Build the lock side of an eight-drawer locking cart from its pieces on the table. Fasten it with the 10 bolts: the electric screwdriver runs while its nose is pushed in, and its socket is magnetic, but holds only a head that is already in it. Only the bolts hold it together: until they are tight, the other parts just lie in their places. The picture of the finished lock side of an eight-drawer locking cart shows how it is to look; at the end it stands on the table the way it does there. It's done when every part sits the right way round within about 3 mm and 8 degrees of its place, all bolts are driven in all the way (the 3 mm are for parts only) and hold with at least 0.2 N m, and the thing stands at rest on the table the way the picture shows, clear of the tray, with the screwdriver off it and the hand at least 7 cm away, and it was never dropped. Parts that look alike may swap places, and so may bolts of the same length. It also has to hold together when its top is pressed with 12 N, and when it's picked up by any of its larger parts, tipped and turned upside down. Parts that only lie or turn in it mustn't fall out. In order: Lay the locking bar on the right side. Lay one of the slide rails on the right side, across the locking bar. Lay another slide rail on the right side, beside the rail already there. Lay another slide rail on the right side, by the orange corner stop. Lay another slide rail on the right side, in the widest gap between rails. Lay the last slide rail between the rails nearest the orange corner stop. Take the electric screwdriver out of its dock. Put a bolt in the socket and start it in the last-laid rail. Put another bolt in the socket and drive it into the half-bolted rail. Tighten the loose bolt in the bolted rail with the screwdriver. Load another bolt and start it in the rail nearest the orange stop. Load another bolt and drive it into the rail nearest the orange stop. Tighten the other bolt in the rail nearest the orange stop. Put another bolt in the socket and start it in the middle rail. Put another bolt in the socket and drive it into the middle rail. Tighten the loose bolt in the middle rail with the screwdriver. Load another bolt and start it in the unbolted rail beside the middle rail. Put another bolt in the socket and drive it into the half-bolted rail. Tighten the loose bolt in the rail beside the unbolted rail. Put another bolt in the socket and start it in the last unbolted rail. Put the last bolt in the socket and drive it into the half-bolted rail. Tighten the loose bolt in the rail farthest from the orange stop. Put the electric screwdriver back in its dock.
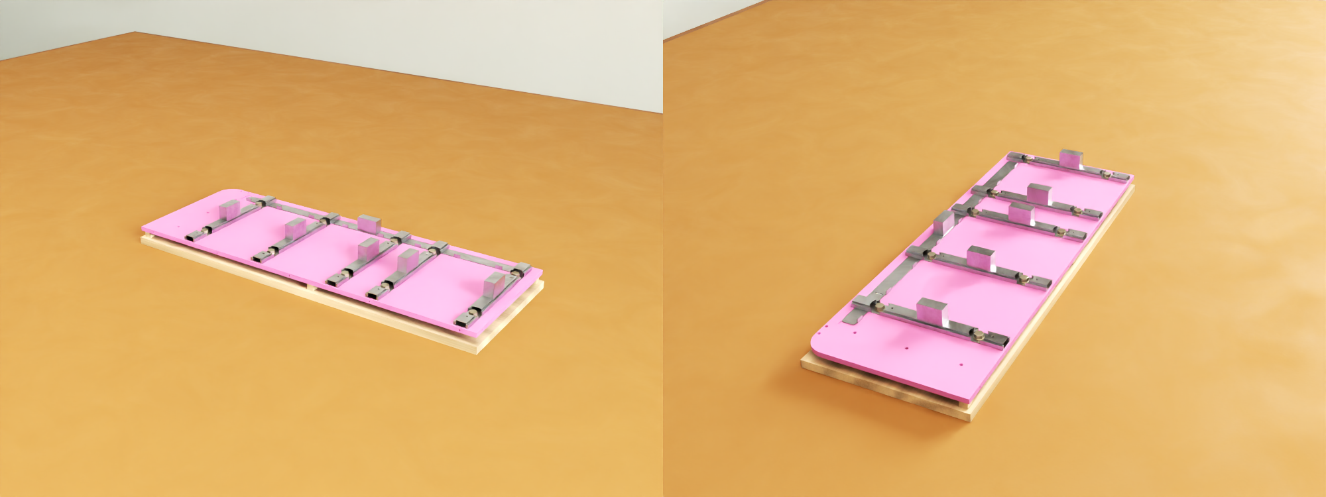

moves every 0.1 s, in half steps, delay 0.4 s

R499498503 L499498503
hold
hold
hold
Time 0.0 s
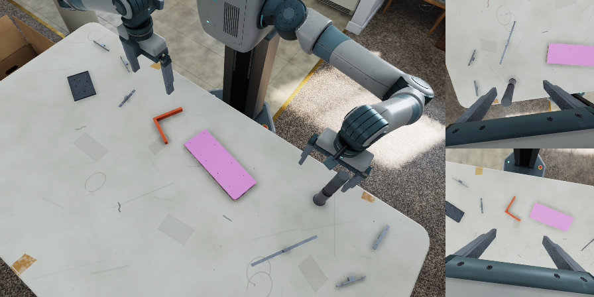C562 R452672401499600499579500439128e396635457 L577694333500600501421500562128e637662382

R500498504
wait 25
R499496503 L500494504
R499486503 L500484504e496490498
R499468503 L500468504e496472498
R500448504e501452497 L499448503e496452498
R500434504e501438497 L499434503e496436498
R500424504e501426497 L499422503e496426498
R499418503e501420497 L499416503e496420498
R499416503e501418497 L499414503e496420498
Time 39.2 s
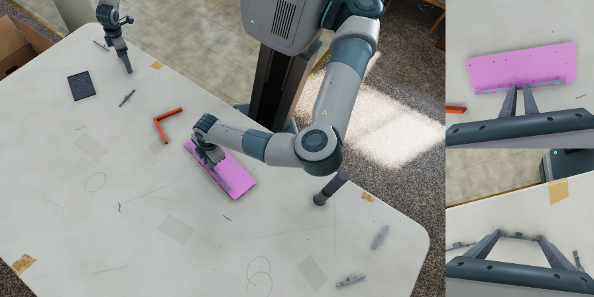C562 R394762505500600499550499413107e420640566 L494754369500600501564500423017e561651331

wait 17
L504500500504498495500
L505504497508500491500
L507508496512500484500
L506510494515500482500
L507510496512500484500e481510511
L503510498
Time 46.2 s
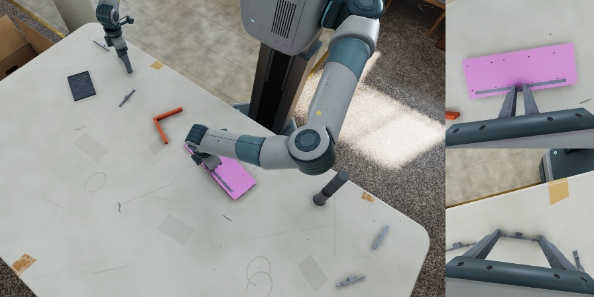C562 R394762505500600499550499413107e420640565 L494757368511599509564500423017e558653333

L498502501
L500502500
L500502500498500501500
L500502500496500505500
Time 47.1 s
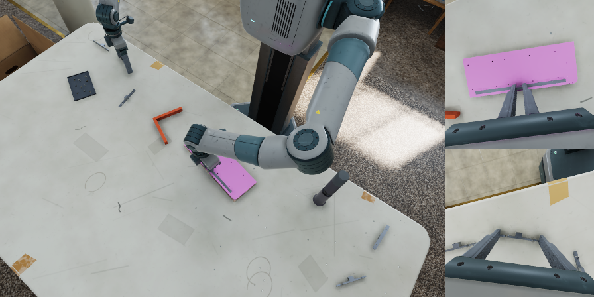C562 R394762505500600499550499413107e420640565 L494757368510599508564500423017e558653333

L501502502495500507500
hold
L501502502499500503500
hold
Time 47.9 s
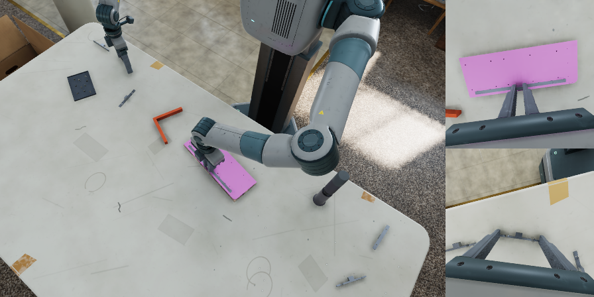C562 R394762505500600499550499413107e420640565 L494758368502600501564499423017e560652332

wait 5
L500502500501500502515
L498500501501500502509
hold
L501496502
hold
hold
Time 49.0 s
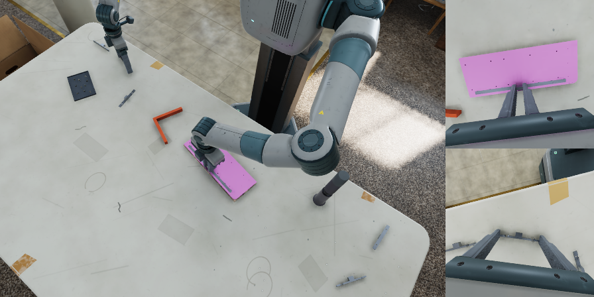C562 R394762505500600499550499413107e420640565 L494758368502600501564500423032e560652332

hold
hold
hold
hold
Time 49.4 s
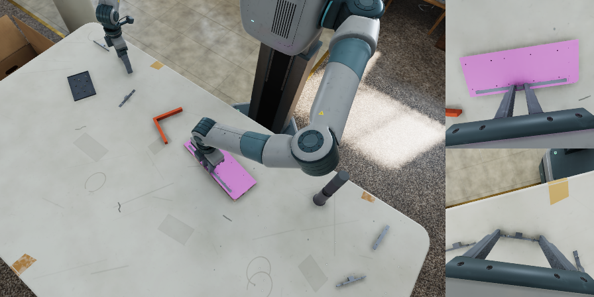C562 R394762505500600499550499413107e420640565 L493758368501600501564500423026e560652332

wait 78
R503482501 L503492501
R503460498 L503484501
R507438492500502500500e515492522 L503462501
R515428482499506498500 L503442501e503458494
R525436463497510495500e507500508 L502434499503508505500
R538452439495516491500 L499436498507518512504
R553470412493522488500 L498448497512534521500
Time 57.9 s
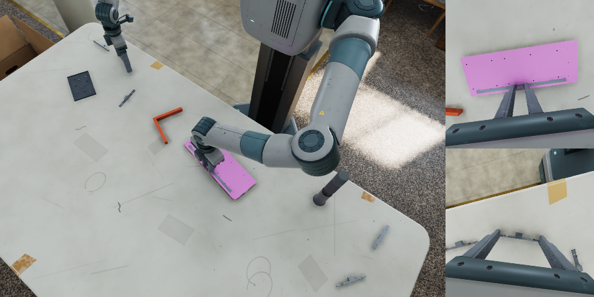C562 R394758505500600499550499413107e421639567 L493756368501600501564500423026e560651331

R564472391491528484500 L493446495518550531500e576482472
R573474382490530483500e465518447 L492444491519562540500
R575472378490530483500 L491440489519568549500
R576472380490530483500 L491436489516570556500
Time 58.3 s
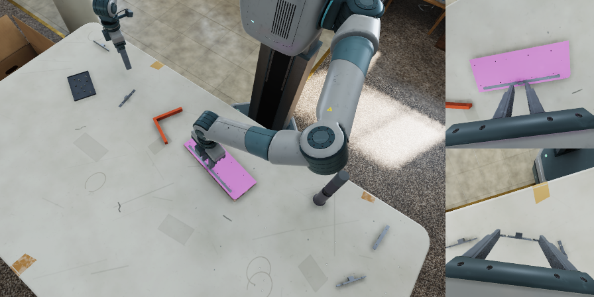C562 R398750497503600497543496410107e422639568 L493746368496600504558505418030e565645329

R576472380492530482500e461518432 L494438490513570559500
R576472380491532480500 L492436486508570562500
R573470379492530479500 L489434485504568567500
R573472379492530479500e463518420 L489432485499564570500
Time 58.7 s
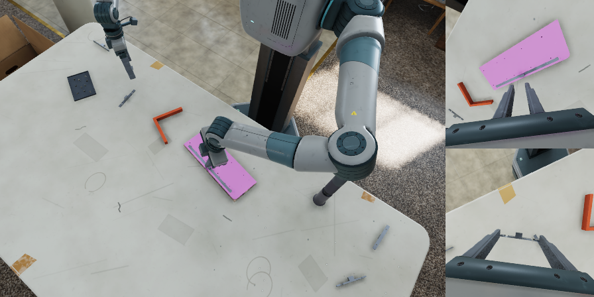C562 R411745475512599490524487404107e416642559 L491736367474594521516526405030e581643324

R572472377494530478500 L491430489496560574500
R573472379494530478500 L493432488494554573500
R573472379494530478500 L496436489492548569500
R574474381496530477500 L493450492491536556500
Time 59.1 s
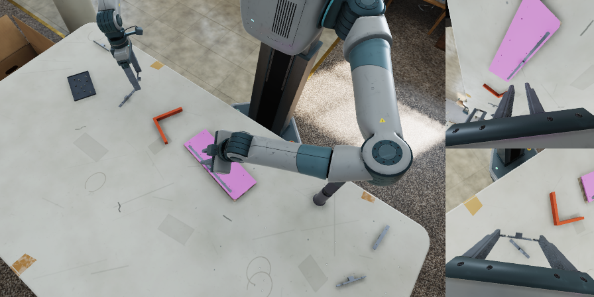C562 R423741456521596483506482402107e410645548 L489725364453580537471525408030e599648323

R573474382496530477500e475520404 L491470501493526543500
R573476382496528477500 L484490509496516525500
R572476380498528476500 L480506514
R573474379498528476500 L484508512
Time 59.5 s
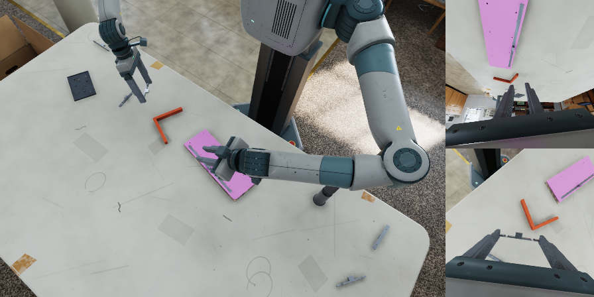C562 R434737437529593477487480403107e405648535 L488716363438563548443506418030e613657325

R573474379499528475500
R574472381499528475500e494520397 L499502505
R573470382499526475500
R570468381499526475500
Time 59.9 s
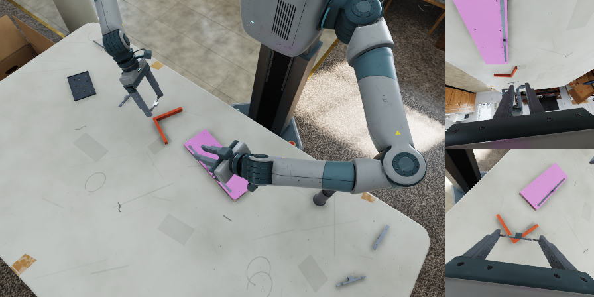C562 R444734420536589472471482406107e402651519 L485716364436558550439500421030e612663326

R570468381501526474500
R568470382501526474500
R567470388501524474500e513518402
R567474399501520478500
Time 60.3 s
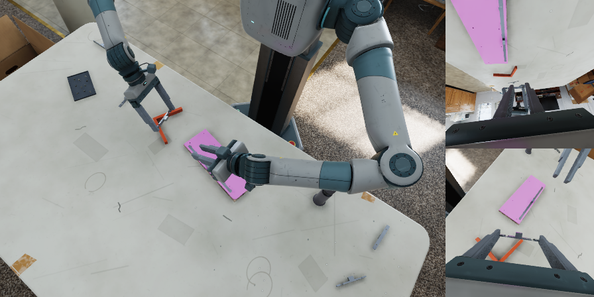C562 R457729398545583466454489412107e401655503 L485717364436558550439500421030e612663326

R564480415500516484500
R565486428500510488500
R564490442499506494500
R553494456
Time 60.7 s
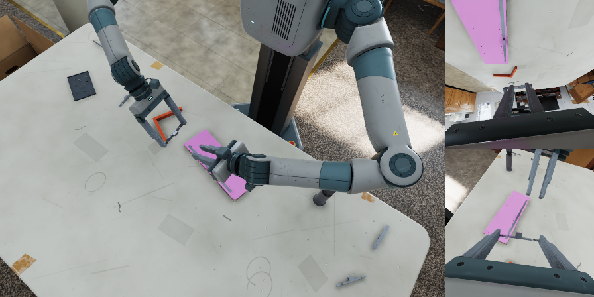C562 R467725380551577461442497419107e403658487 L485717364436558550439500421030e612663326

R539498471
R522498485
hold
hold
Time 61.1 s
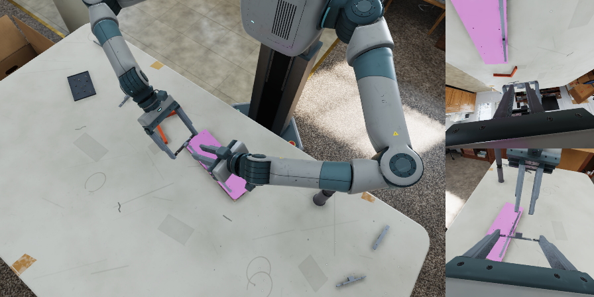C562 R477724371553575459439500421107e406659476 L485717364436558550439500421030e612663326

hold
hold
hold
hold
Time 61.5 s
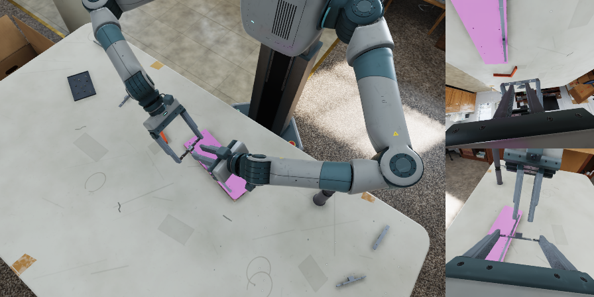C562 R478724369553574459439499421107e407660473 L485717364436558550439500421030e612663326

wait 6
L500500504
L498504508
L492510514
L486514520
L482518522
L478518522
L479518519
L480516518
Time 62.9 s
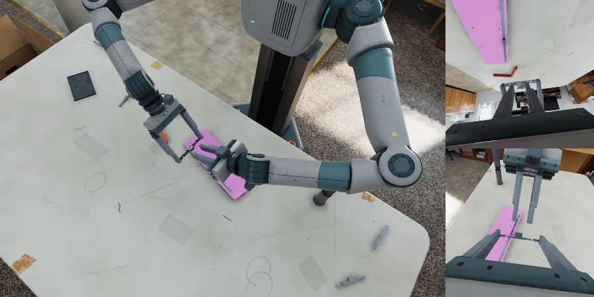C562 R478724369553574459439499421107e407660473 L484719366436558550439501421030e611664326

L485514513
L490508510
L494504506
hold
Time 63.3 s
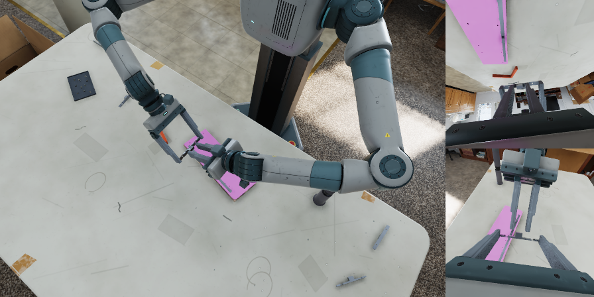C562 R478724369553574459439499421107e407660473 L480722369436558550439501421030e607666326

hold
L501500502498498501470
hold
L501498502
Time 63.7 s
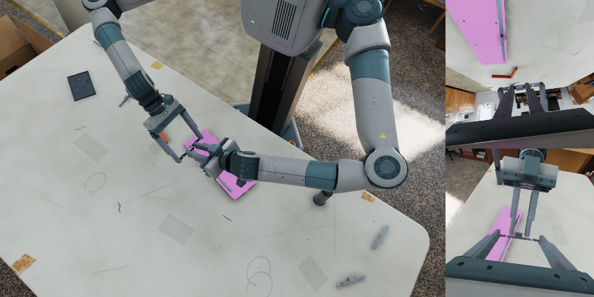C562 R478724369553574459439499421107e407660473 L479723370436558550439501421030e605666326

R504498502 L501498502500500500500
hold
hold
hold
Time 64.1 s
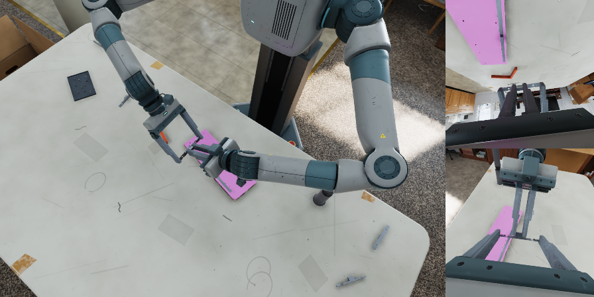C562 R478724369552574459439499421107e407660473 L479723370435558550439500421017e605666326

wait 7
R501498502500500500517
hold
hold
R501498502
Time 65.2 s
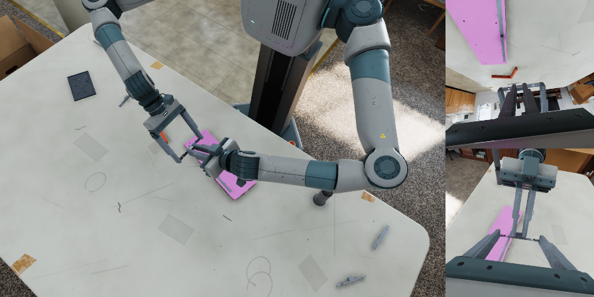C562 R478724369552574459439499421107e407660473 L479723370436558550439500421017e605666326

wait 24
R499494505
R493486508
R480470518 L510492497
R469456530502502499500 L519482489
R458454543507510496500 L535482480495500496500
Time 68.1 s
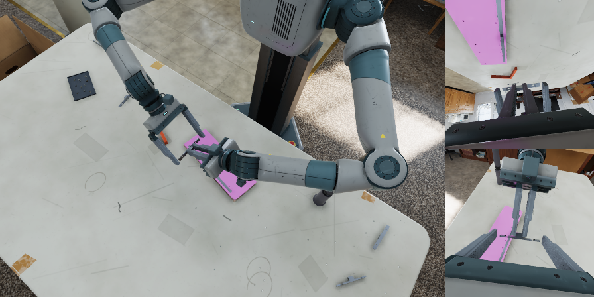C562 R478724369553574459439499421124e407660473 L479723370436558550439500421017e605666326

R450464554517520493500e481466555 L548488475490502490500
R443482570527534487500 L562512476476506479500e514442488
R435500584538548482503 L578540476464508465500
R430514598547560478500 L595564473450512453500
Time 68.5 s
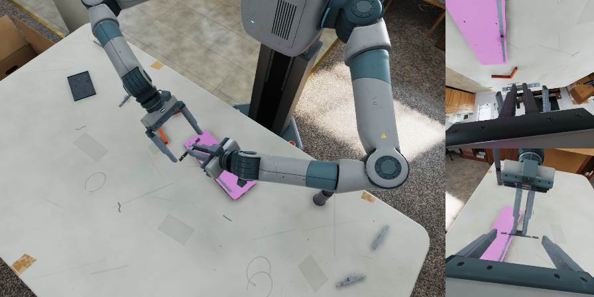C562 R475719372552575459438500421124e405656478 L480722369436558550439500421017e608665326

R427520606552566477495 L611580468442514443500
R428520611552570477500 L620584463438518436500
R427518614553574479500 L621582462438518432500
R429520613553576479500 L612576463442518436500e412460495
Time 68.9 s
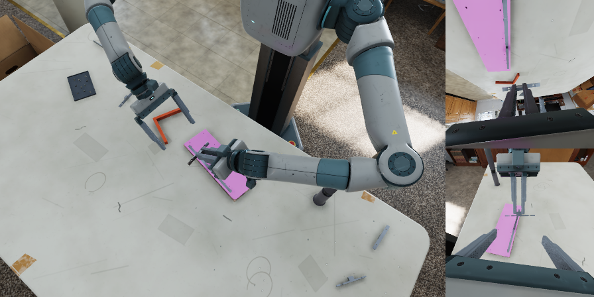C562 R464717385549578461422519440127e402651491 L492726364447575541436497423017e609655324

R429522613551576480500e503476593 L598568469452514445500
R429524613549576481500 L572564477465512460500
R427524614547578482500 L548562486478508474500
R426524612547580482500 L526558492488504486500
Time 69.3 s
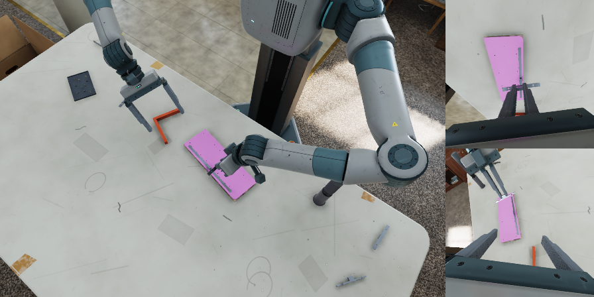C562 R453720400545582464411539477122e401648507 L509738359476595519428496430017e601647322

R428524611546580483500 L514548496
R428522608544580484500 L506532499
R428522608543582487500
R428524608541582488500 L503506501500500500500
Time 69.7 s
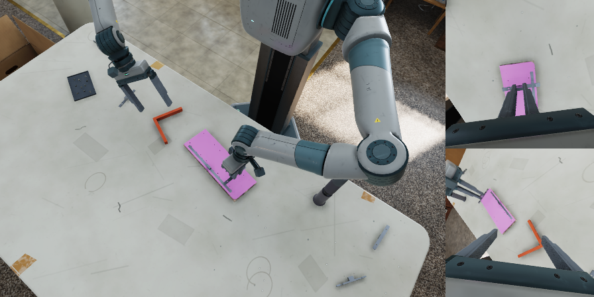C562 R440725421539587469419549534122e402645523 L520750355499600501423500436017e592647323

R429524610541584488500
R428524611540584489500
R426522612538586490500
R424522613536586491500
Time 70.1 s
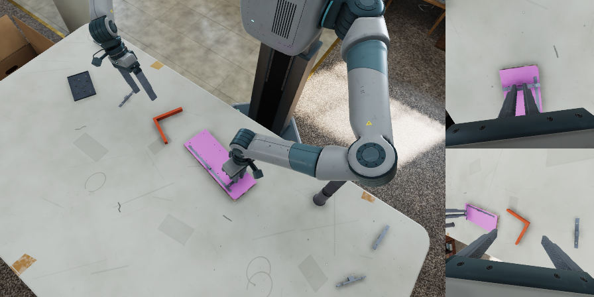C562 R428729438534590474449541575122e406643537 L521754355500600500423500436017e591650323

R423524614535586493500
R424524616534586494500
R424526613532586495500
R425524610530588496500
